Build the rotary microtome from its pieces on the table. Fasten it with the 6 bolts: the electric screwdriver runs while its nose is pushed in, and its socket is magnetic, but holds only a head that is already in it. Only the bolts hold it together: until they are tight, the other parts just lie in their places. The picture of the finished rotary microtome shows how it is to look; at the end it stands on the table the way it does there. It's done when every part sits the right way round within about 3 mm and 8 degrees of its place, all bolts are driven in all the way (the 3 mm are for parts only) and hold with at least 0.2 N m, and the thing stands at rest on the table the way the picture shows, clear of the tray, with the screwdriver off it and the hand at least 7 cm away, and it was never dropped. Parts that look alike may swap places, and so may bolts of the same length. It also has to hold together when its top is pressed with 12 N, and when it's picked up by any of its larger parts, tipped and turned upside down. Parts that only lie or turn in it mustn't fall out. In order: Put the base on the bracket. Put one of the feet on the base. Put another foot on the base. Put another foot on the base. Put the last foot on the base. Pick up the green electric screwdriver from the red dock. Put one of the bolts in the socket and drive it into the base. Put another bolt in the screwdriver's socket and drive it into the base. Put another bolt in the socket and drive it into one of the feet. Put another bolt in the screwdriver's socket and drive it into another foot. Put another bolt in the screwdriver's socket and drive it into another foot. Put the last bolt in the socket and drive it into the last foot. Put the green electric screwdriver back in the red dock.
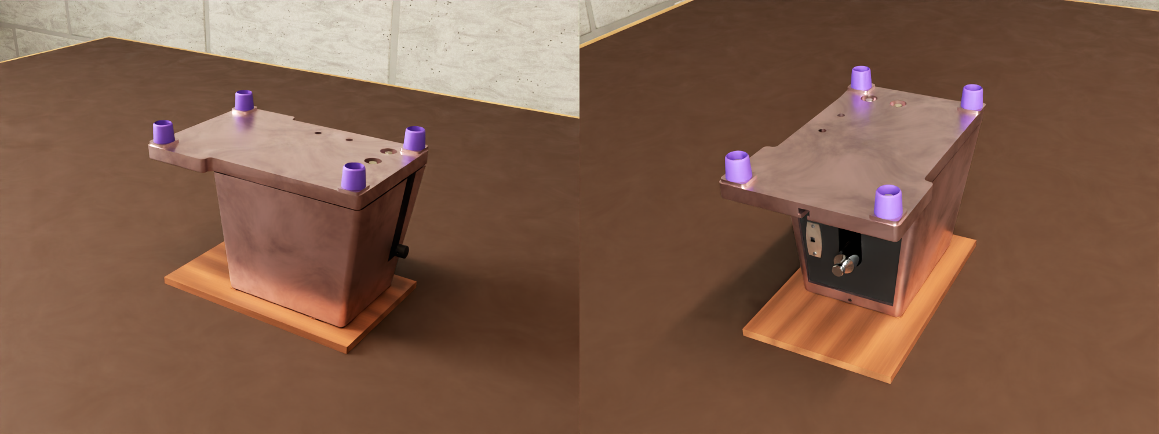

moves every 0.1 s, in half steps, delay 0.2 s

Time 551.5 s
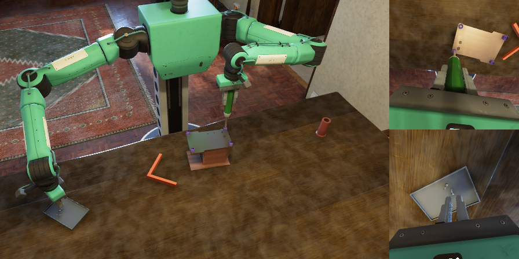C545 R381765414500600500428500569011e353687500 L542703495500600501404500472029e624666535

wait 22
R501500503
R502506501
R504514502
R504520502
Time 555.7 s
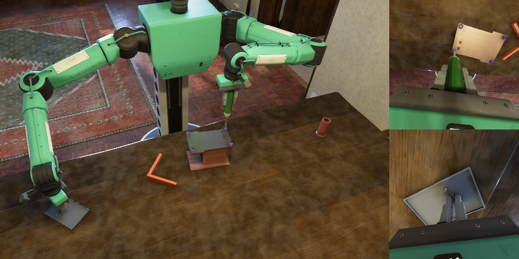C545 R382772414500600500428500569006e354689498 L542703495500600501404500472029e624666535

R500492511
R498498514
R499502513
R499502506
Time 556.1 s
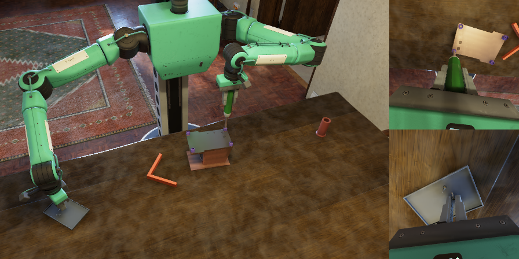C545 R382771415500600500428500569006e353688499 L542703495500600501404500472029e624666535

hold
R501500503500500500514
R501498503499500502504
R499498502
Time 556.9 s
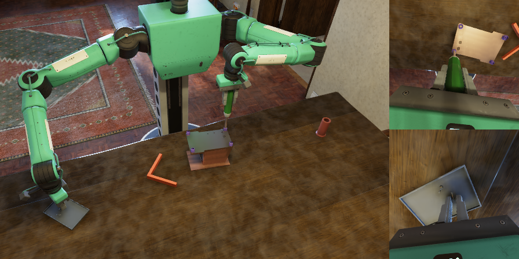C545 R381772416499600500428500569010e353688500 L542703495500600501404500472029e624666535

R492498492
R494498493
R499498497
hold
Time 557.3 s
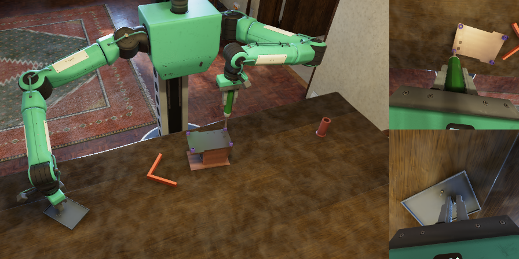C545 R379772415499600500428500569010e353689499 L542703495500600501404500472029e624666535

R501498503500500500490
hold
hold
hold
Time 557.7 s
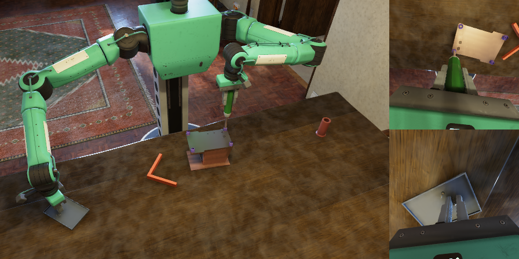C545 R379772414499600500428500569009e354689499 L542703495500600501404500472029e624666535

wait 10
R501498503500500500514
R501498503500500500504 L501502503
L501498503
R502498501 L499488502
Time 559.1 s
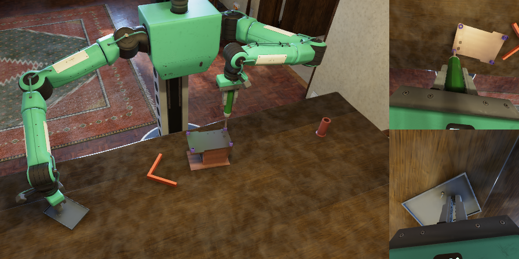C545 R378772414500600500428500569018e353689499 L542703495500600501404500472029e624666535

R500496500 L499476502
R500490500 L490460498498500504500
R501480503 L482448492497500507500
R501472503 L469444482496500514500
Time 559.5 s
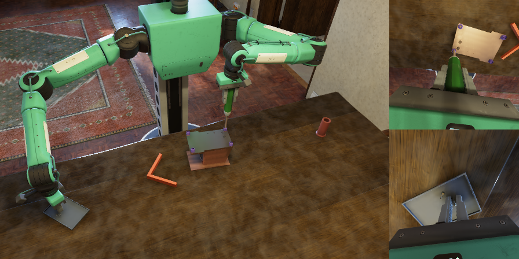C545 R379772414500600500428499569010e353689499 L542700495500600501404500472029e624665535

R500468504 L458448475495500517500
R502472505 L451458468493500521500e478494480
R503480503 L447464466492500523500
R501488503 L445472465492500525500
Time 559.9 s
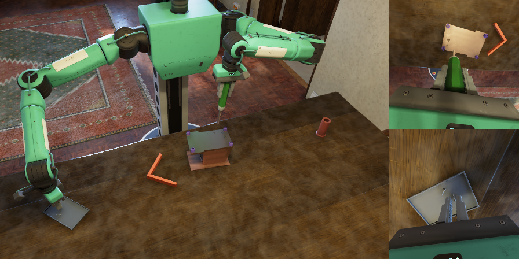C545 R379767414500600500428500569010e353687500 L534690491489599498404489473029e621662532

L442478462492500525500
L441486461493500525500
L441490461493500525500
L442496464492500525500e476524479
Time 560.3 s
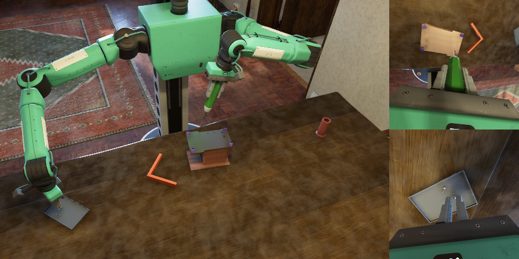C545 R379765414500600500428500569010e352687500 L524685483475597494407474473029e616663528

L443502465492500523500
L447510471494500519500
L454512476494500515500
L467514486496500509500
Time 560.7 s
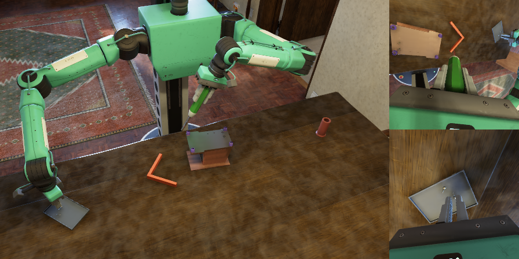C545 R379765414500600500428500569010e352688500 L510685474457590489414456475029e611668523

L483508493498500506500
L494504498
hold
L501498503
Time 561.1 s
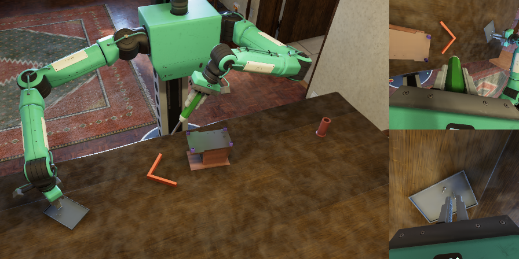C545 R379765414500600500428500569010e352688500 L504688471452587487416451476029e607673520

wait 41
R503496503
R506496502
R510494502
R513494501498500499500
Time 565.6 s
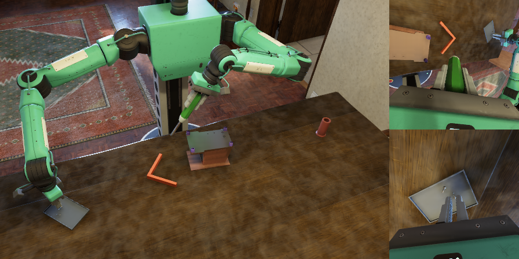C545 R379765414500600500428500569010e352688500 L504688470452587487417450476029e607673520

R513496501
hold
R504498502
hold
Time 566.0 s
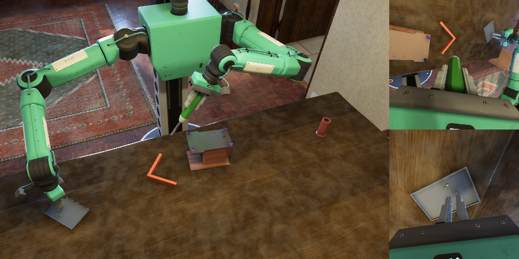C545 R381765414500600500428500569010e352688500 L504688470452587487417450476029e607673520

hold
R501496503
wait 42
R502496501
hold
hold
hold
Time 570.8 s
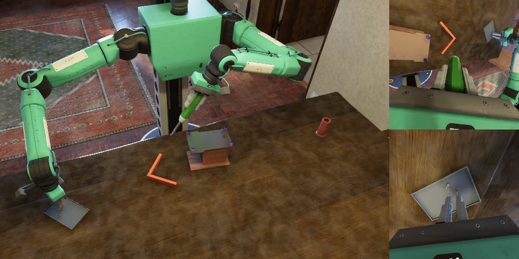C545 R381765414500600500428500569010e352688500 L504688470452587487417450476029e607673520

hold
hold
hold
hold
hold
hold
hold
hold
hold
hold
hold
hold
hold
hold
hold
hold
hold
hold
hold
hold
hold
hold
hold
hold
hold
hold
hold
hold
hold
hold
hold
hold
hold
hold
hold
hold
hold
hold
hold
hold
R503498503
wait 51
R501498503502500501500
hold
hold
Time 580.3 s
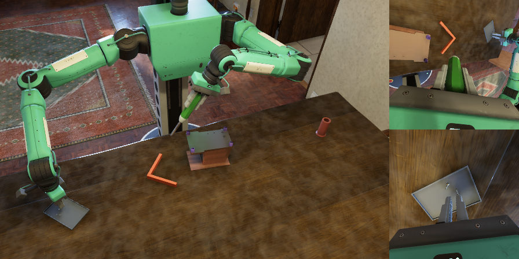C545 R382765414500600500428500569010e352688500 L504688470452587487417450476029e607673520

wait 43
R499496502
hold
hold
hold
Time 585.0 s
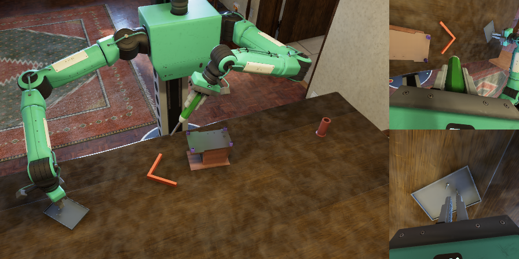C545 R382765414500600501428499569010e353688499 L504688470452587487417450476029e607673520

R501496503498500499500
hold
hold
hold
hold
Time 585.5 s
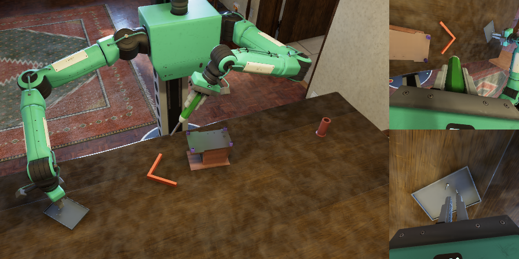C545 R381765414500600500428500569010e352688500 L504688470452587487417450476029e607673520

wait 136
R502498501
hold
hold
hold
hold
R501496503
hold
hold
hold
R501496503
hold
hold
hold
hold
hold
hold
hold
hold
hold
hold
hold
hold
hold
hold
hold
hold
hold
hold
hold
hold
hold
hold
hold
hold
hold
hold
hold
hold
hold
hold
hold
hold
hold
hold
hold
hold
hold
hold
hold
R500496500
hold
hold
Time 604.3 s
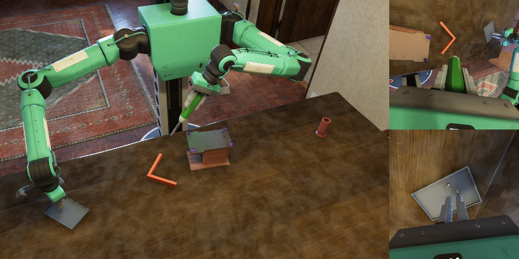C545 R382765414500600500428500569010e353688499 L504688470452587487417450476029e607673520

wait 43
R500498504499500502500
hold
hold
R501496503
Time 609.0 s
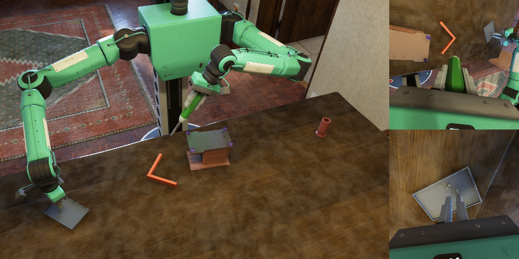C545 R381765413500600500428500569010e353688499 L504688470452587487417450476029e607673520

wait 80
R499496502500496500500
R497496501500492500503
R491496500500484500503
R487496499500478500496
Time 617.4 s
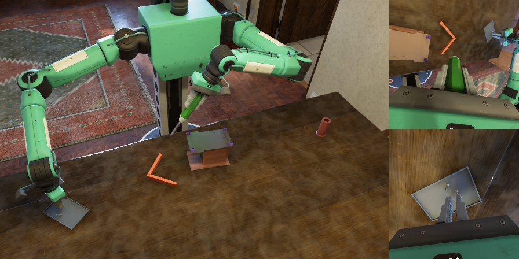C545 R381765414499600500427500568010e353688499 L504688470452587487417450476029e607673520

R485496500500478500500
R489498500500482500500
R496498500500488500500
hold
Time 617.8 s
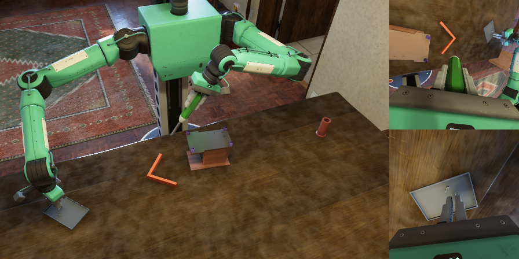C545 R379765413500600500419500558007e353688499 L504688470452587487417450476029e607673520

R501496503
hold
hold
hold
hold
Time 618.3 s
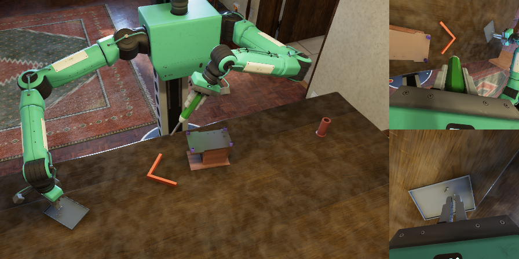C545 R378765413500600500416500554007e353688499 L504688470452587487417450476029e607673520

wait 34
R501498503
R501502503500504500500
R500510504500508500500
R498514504500512500500
R498516504500514500500
R501514503500510500500
R501512503
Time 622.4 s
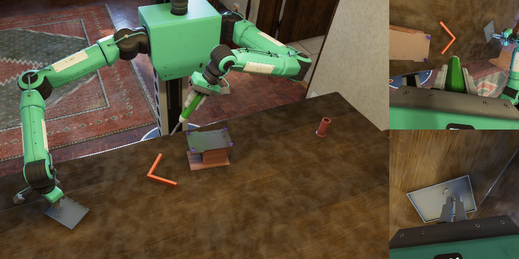C545 R378767413500600500418500557007e353689499 L504688470452587487417450476029e607673520

R501510503
R501510503
R503508503
R502506505
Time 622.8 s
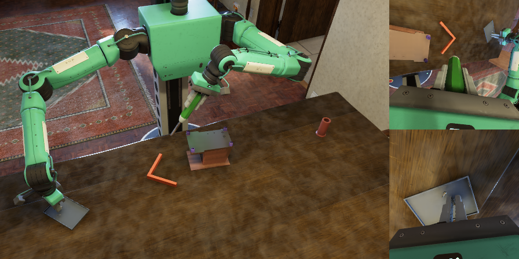C545 R378770413500600501421500561007e353690499 L504688470452587487417450476029e607673520

R502502505
R502500505
R502498505500500500494
hold
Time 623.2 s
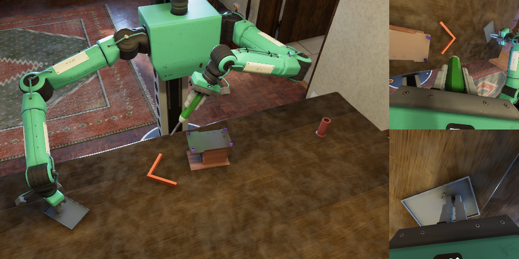C545 R378772413500600500421500561007e354690499 L504688470452587487417450476029e607673520

hold
hold
hold
hold
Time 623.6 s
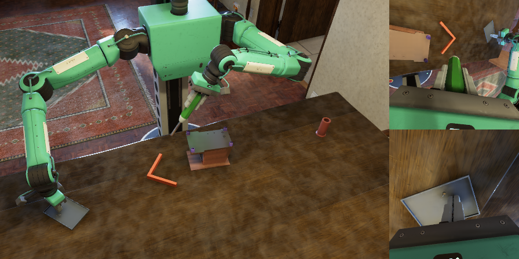C545 R378772414500600500421500561001e353690499 L504688470452587487417450476029e607673520

hold
hold
hold
hold
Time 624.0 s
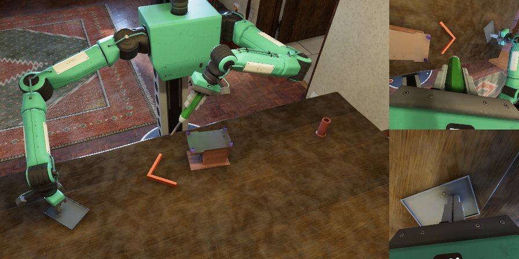C545 R378772414500600500421500561001e353690499 L504688470452587487417450476029e607673520

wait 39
R499496502
R499492502
R504480506498502499500
R515468511499502497500
R533456521502504494500
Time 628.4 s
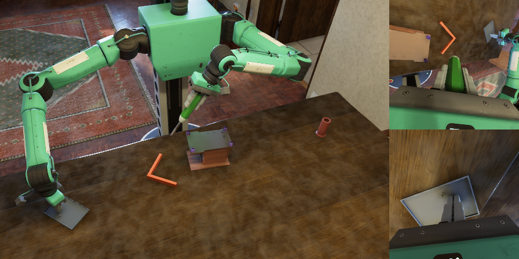C545 R378772414500600501421500561002e353690499 L504688470452587487417450476029e607673520

R555446530505508489500e493480506
R571442537505512483500
R577444540507514479500
R579448543510516478500
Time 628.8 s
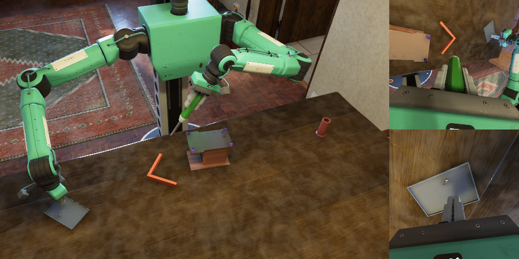C545 R384764417504600502423502564002e351687501 L504688470452587487417450476029e607673520

R583448545510516478500
R584450547512516477500
R586452548512516477500
R588454549512516477500
